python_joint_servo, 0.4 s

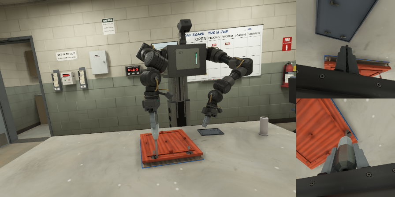R joints 90 27 -128 39 -63 29 46, 652 -453 205, 0 0 -100, 89 -46 0, 34. L joints 69 6 -114 85 -33 -15 65, 452 -67 64, 7 -46 -89, 99 -7 11, 2. Torso joints 847. Base. Camera 1255 -586 428, -97 18 -16, 20 98 -9
right.servo_j([1.577, 0.477, -2.241, 0.688, -1.103, 0.505, 0.808])
right.gripper.move(0.034)
left.servo_j([1.207, 0.104, -1.994, 1.489, -0.584, -0.266, 1.133])
left.gripper.move(0.002)
torso.move(0.847)
base.move(0.000, 0.000, 0.000)

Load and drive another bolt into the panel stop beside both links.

right.servo_j([1.573, 0.479, -2.239, 0.691, -1.098, 0.500, 0.809])
right.gripper.move(0.024)
left.servo_j([1.220, 0.133, -2.173, 1.463, -0.135, -0.136, 0.295])
left.gripper.move(0.003)
